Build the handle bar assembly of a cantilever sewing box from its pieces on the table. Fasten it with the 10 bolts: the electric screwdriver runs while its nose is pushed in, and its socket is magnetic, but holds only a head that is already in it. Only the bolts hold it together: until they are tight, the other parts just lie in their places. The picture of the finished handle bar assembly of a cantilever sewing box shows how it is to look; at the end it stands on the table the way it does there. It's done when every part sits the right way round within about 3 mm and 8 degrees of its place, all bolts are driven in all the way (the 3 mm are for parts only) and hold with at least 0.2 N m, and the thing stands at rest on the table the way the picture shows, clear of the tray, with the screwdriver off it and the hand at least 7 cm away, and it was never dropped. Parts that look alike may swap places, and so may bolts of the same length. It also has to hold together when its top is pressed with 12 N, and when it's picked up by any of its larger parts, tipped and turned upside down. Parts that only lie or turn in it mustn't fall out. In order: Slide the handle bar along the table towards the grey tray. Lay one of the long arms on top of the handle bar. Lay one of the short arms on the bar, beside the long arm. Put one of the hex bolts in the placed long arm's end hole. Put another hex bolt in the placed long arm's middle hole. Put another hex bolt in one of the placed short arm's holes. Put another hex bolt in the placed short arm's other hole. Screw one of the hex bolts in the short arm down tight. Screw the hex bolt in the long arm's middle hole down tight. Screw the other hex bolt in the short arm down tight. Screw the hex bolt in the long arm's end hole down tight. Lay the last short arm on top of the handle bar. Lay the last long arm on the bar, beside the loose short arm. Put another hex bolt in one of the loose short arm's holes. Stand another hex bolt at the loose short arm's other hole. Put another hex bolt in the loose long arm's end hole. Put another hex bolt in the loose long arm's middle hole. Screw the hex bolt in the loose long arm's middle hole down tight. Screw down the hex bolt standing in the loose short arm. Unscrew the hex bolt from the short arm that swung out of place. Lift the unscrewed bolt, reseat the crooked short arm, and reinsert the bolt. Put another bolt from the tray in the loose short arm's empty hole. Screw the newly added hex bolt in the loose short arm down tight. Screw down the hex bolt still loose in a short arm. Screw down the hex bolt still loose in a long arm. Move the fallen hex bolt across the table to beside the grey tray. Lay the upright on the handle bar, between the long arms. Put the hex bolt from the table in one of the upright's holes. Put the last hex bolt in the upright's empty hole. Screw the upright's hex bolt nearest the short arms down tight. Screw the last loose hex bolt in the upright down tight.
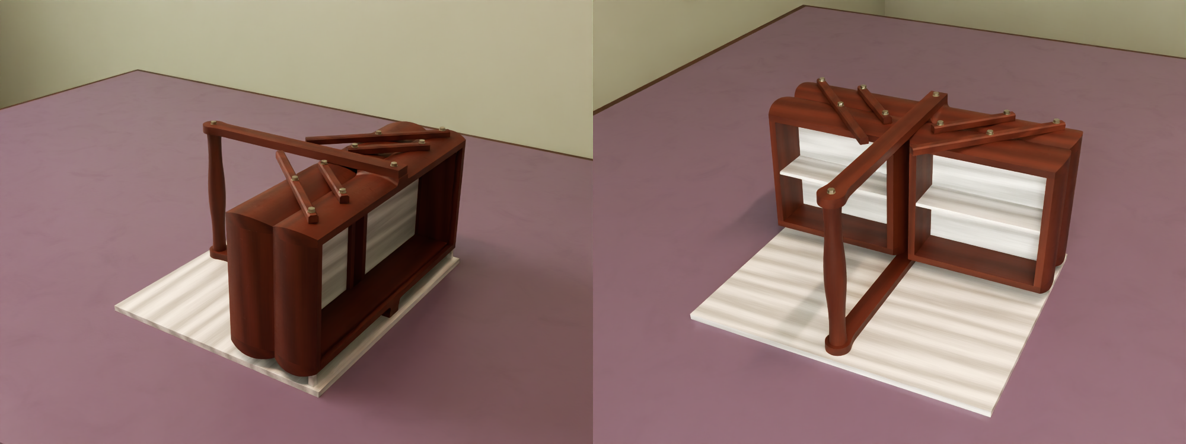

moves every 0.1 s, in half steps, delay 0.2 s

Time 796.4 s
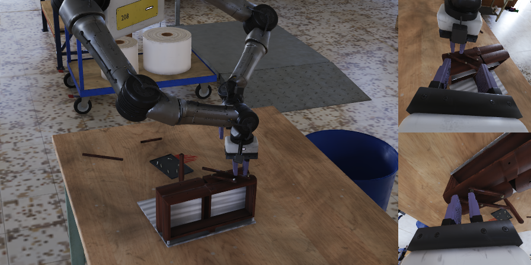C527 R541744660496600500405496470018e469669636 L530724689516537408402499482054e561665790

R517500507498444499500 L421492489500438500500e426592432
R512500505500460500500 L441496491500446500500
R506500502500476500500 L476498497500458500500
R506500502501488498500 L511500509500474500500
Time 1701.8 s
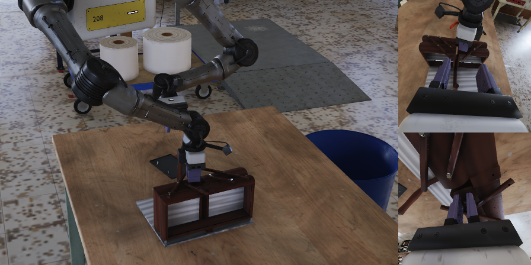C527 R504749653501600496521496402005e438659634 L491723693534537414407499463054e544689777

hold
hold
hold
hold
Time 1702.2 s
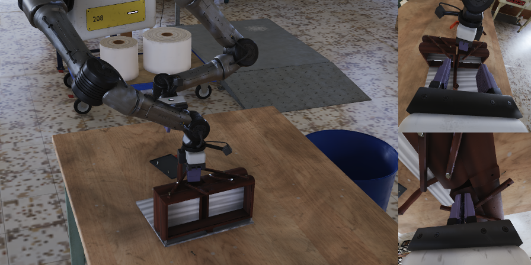C527 R504749653501600496521496402005e438659634 L491723693534537414407499463054e544689777

hold
hold
hold
hold
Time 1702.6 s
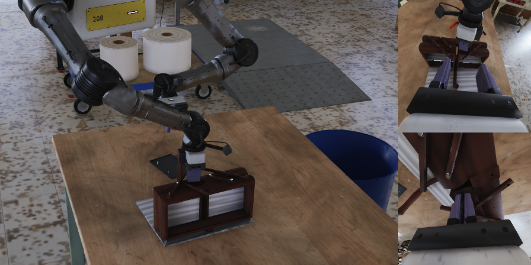C527 R504749653501600496521496402005e438659634 L491723693534537414407499463054e544689777

R500500503500502500500
R500502503500536500500
R500502503500582500500
R500504503500610500500e492514503
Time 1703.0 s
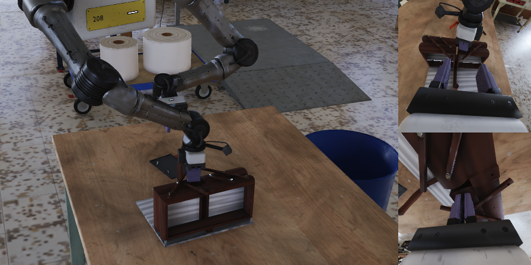C527 R504749654500600496502496400005e438660634 L491723693534537414407499463054e544689777

R500502503503620500500
R500502503503622500500
R499502504500622500500
R500502506500622500500e489520506
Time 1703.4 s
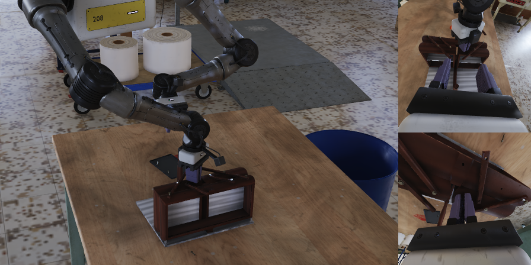C527 R503749654497600498433496426005e435663635 L491723693534537414407499463054e544689777

R502502504501620498500
R502502504501620498500
R503502503501622498500
R503502503501622498500e491522511
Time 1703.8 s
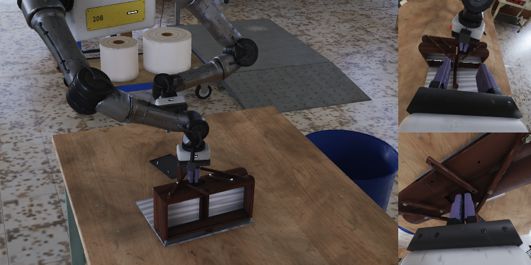C527 R503749656496600501400496507005e432668636 L491723693534537414407499463054e544689777

R504502501501620498500
R503502500500620500500
R503502500500622500500
R503502500501622498500
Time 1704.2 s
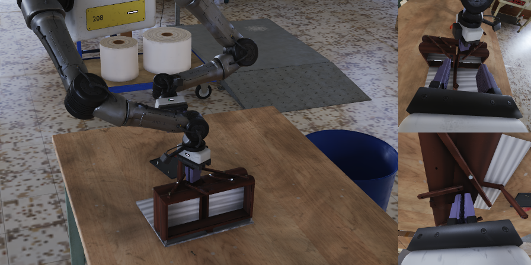C527 R504749657498600503443496582005e430673639 L491723693534537414407499463054e544689777

R500502500501622498500e488526516
R499502502500620500500
R499502502500620500500
R499504504501622498500e489528522
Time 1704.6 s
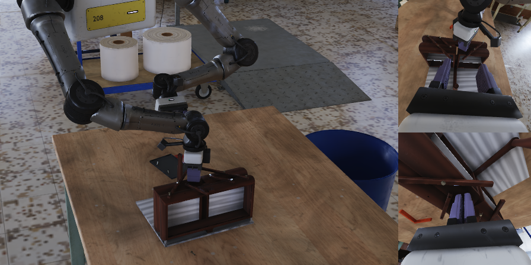C527 R506749656502600503539497592005e427679643 L491723693534537414407499463054e544689777

R500504503501622498500
R502502504503620500500
R502502504501620498500
R503504505501622498500e493530532
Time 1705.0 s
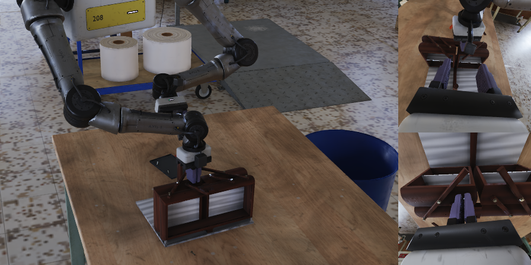C527 R506749655504600501593496537005e425685648 L491723693534537414407499463054e544689777

R505504504501622498500
R505504504501622498500
R506504502500618500514e498526538
R506502502500550500505
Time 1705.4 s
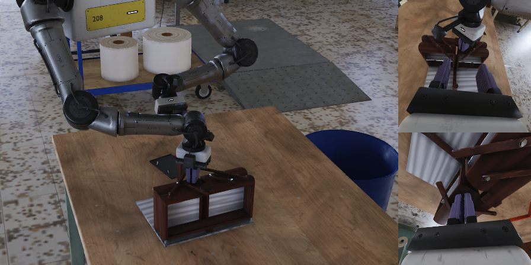C527 R505749653503600498587496451005e424691655 L491723693534537414407499463054e544689777

R504502501500454497500
R504502501501398498500
R504502501501382498500e506470463
R501500498500380500500
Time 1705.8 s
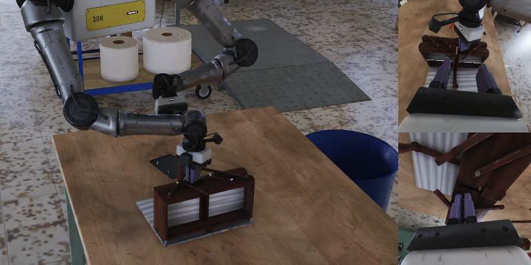C527 R506749654503600499596496473010e424691654 L491723693534537414407499463054e544689777

R501498496500382500500
R503498497501382498500
R503498497501380498500e509468468
R504498498500380500500
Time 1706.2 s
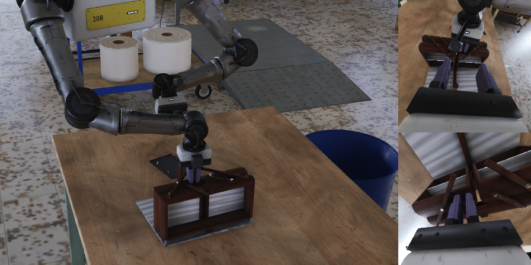C527 R506750656504600502588496548010e425685647 L491723693534537414407499463054e544689777

R504498498500382500500
R503498500501382498500
R502498501501382498500e511470478
R500498500500382500500
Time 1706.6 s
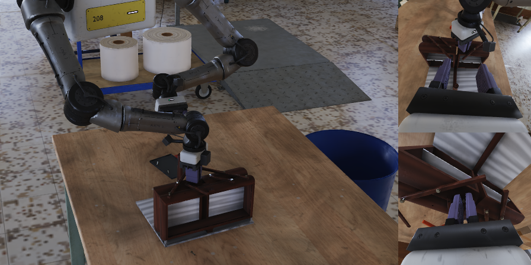C527 R506749657501600504506496600009e428679642 L491723693534537414407499463054e544689777

R500500500500382500500
R499500502500382500500
R497500500500382500500
R498500499500382500500e516470488
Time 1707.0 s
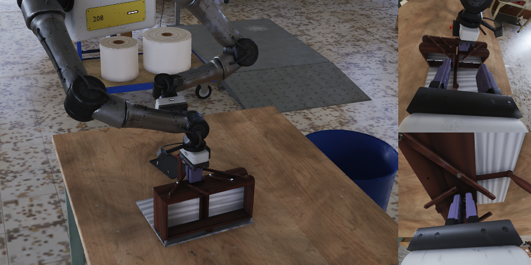C527 R504749658498600504434496575009e430673638 L491723693534537414407499463054e544689777

R500500500500380500500
R501498498500382500500
R500500500500382500500
R501500498500382500500
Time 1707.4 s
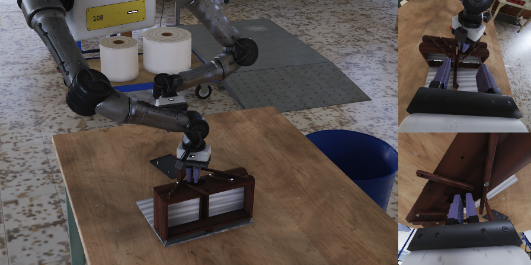C527 R503749656496600500401496485009e433667636 L491723693534537414407499463054e544689777

R501500498500382500500e517476493
R503500500500382500500
R503500500500380500490
R502500501500380500500
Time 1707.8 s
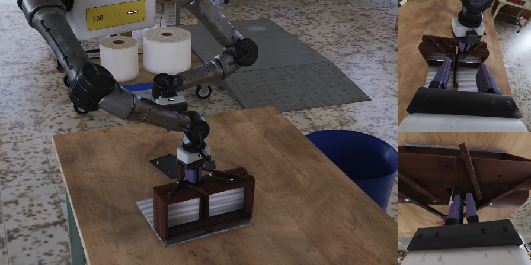C527 R503750655497600497440496420009e436663635 L491723693534537414407499463054e544689777

R502498501500384500500
R502498501501416498500e510484498
R503500503501464498500
R502500501500492500500
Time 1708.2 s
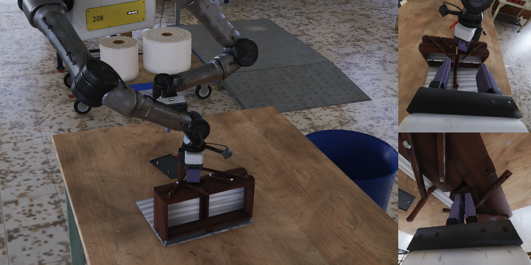C527 R504750653500600496518496402006e438659635 L491723693534537414407499463054e544689777

hold
hold
hold
hold
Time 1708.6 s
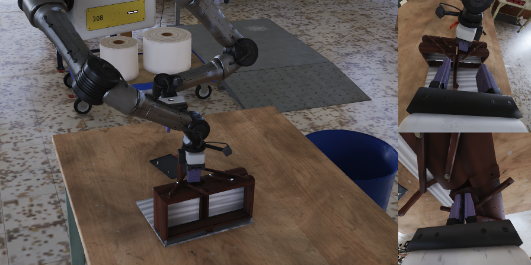C527 R504750653500600496519496402006e438659635 L491723693534537414407499463054e544689777

hold
hold
hold
R502500501500502500514
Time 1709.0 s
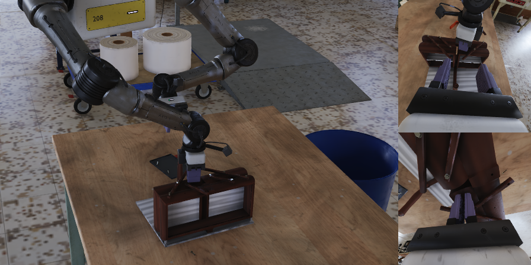C527 R504750653500600496519496402006e438659635 L491723693534537414407499463054e544689777

R502500501500502500504
hold
hold
R500500500
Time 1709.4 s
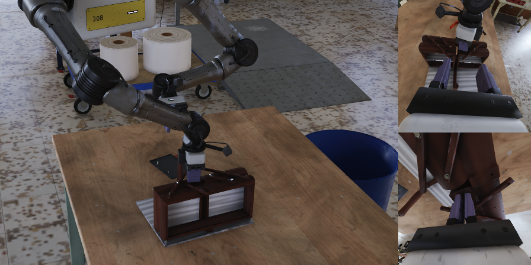C527 R504749654500600496519496402011e438659635 L491723693534537414407499463054e544689777

R498498499500500500500
R498496499
hold
hold
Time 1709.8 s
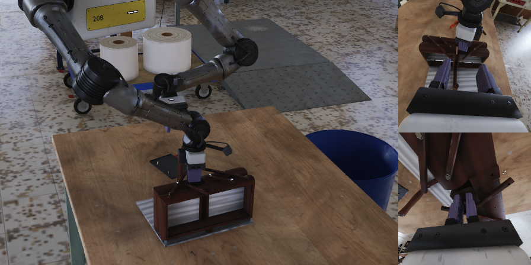C527 R504749654500600496519496402010e438659634 L491723693534537414407499463054e544689777

hold
R500502500500500500490
hold
hold
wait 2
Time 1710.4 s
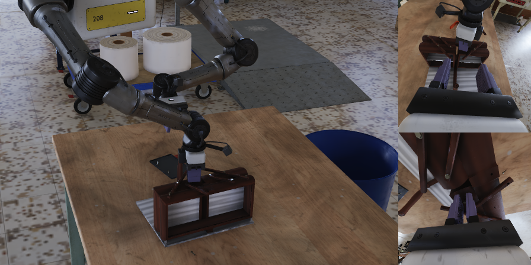C527 R504749653500600496519496402005e438659634 L491723693534537414407499463054e544689777

hold
hold
hold
hold
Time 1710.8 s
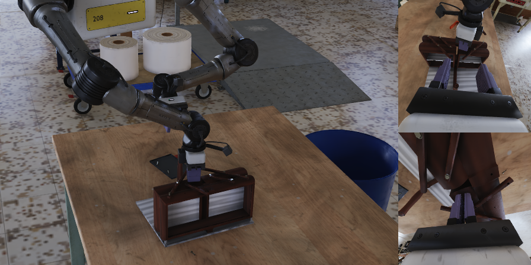C527 R504749653500600496518496402005e438659634 L491723693534537414407499463054e544689777

hold
hold
hold
hold
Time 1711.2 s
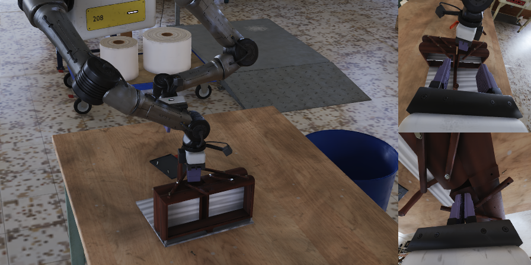C527 R504749653500600496518496402005e438659634 L491723693534537414407499463054e544689777

hold
hold
hold
hold
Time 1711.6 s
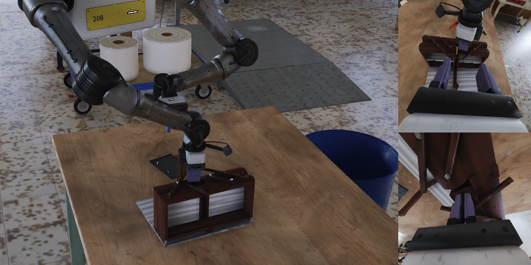C527 R504749653500600496518496402005e438659634 L491723693534537414407499463054e544689777

hold
hold
hold
hold
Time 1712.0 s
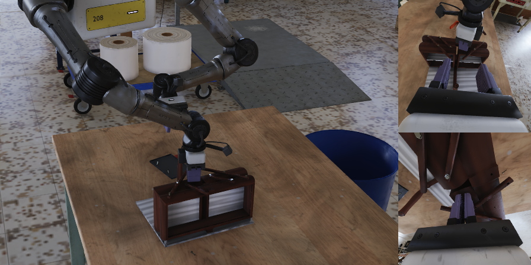C527 R504749653500600496518496402005e438659634 L491723693534537414407499463054e544689777

hold
hold
L501510487500492500500
R499504502 L502528462500480500500
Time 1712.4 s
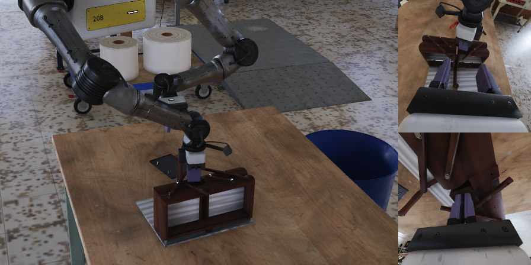C527 R504749653500600496518496402005e438659634 L491723693534537414407499463054e544689777

R496508502 L498536442500472500500
R495512503 L495536437500468500500
R492518503 L492532445502470501500
R492522503 L493524454500474500500
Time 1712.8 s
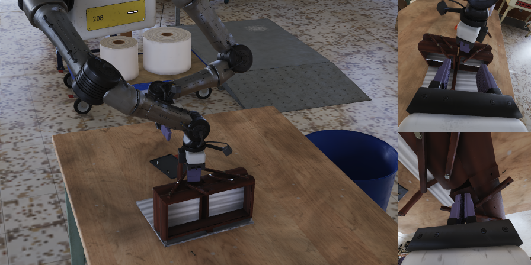C527 R504749653500600496518496402005e438659634 L491729682550537422416500446054e534697767

R489526504500504500500 L494518468500480500500
R488528505500514500500 L493512481500488500500
R488530505502538501500 L495508493500494500500
R488530505502572501500
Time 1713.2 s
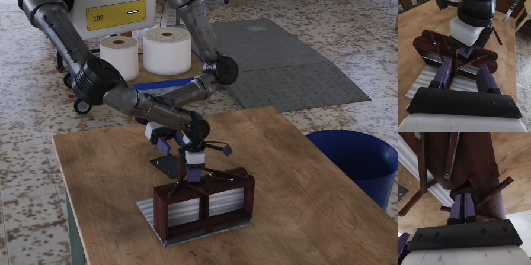C527 R504749653501600496514496401005e438659634 L490734673561537430425499434054e524702759

R488530505502590501500 L497502503
R488530505500592503500e491526511
R486530507502584501500
R488530508502568501500
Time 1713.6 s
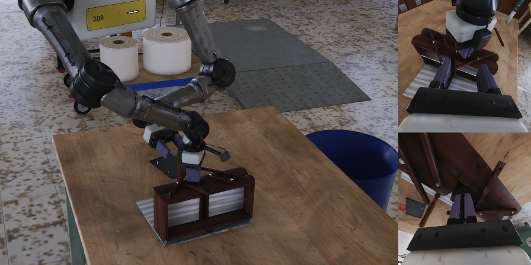C527 R503749654499600496465496406005e436662635 L490734673562537431426499433054e523702759

R488530508502550501500
R488530508500532503500
R488530508500518503500
hold
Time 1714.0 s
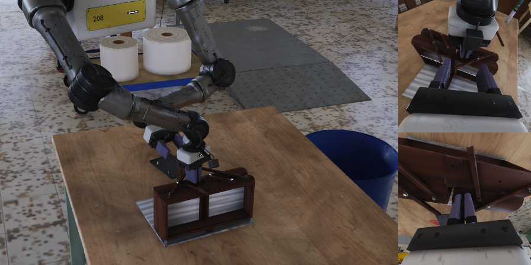C527 R503749654498600498426497432005e434664635 L490734673562537431425499433054e523702759

hold
R488530508502502501500
hold
hold
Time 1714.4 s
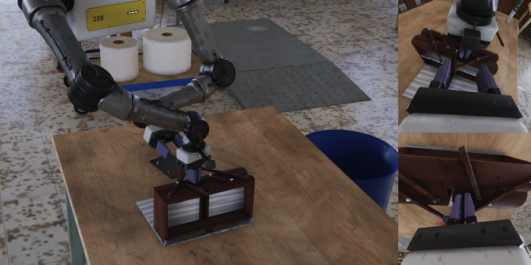C527 R503749654498600498424497435005e434664635 L490734673562537431425499433054e523702759

hold
R488534508 L501504498
R486538507 L508508491
R485540508 L515510483
R483544507 L520514477
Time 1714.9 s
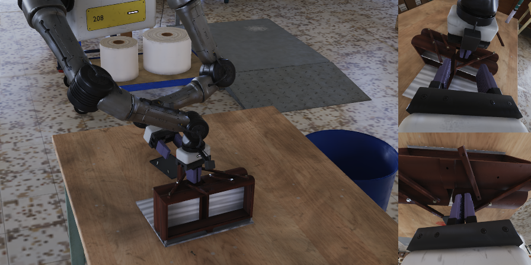C527 R503749655498600498424497435005e434664635 L491735671562537430425499433054e523702758

L521516476
L521516476503498500500
L521514476e507494477
L518514476
